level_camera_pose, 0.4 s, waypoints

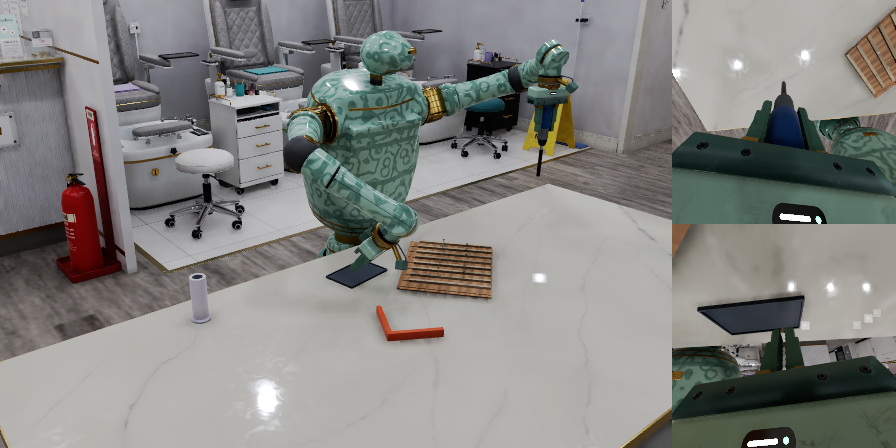R 53 760 1586, -49 77 42, -59 6 -80, 6. L 619 483 1950, 0 100 0, -95 0 -30, 34. Base. Camera 816, 0 38 93, 100 0 0
R513690646451577542441506420006 L655621737500600500405500470034 B500500500

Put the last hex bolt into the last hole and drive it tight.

R531687646478585548489546412000 L655621738500600498405500470000
